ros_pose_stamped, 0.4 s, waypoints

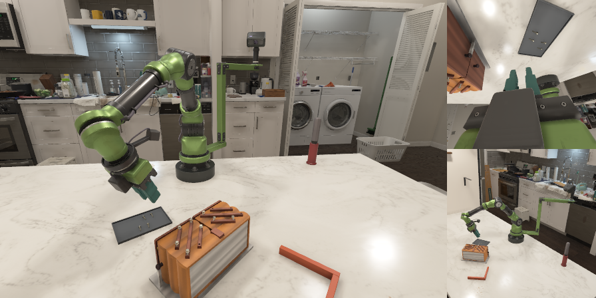R 190 -340 129, -11 46 -88, -98 -19 3, 20. Camera 634 -599 417, -59 74 -33, 78 62 0
pose: {position: {x: 0.1905, y: -0.3405, z: 0.1286}, orientation: {x: -0.745, y: 0.620, z: 0.197, w: 0.147}}
gripper: {position: 0.0198}

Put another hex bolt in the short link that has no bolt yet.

pose: {position: {x: 0.1612, y: -0.3302, z: 0.1010}, orientation: {x: -0.879, y: 0.456, z: 0.129, w: 0.057}}
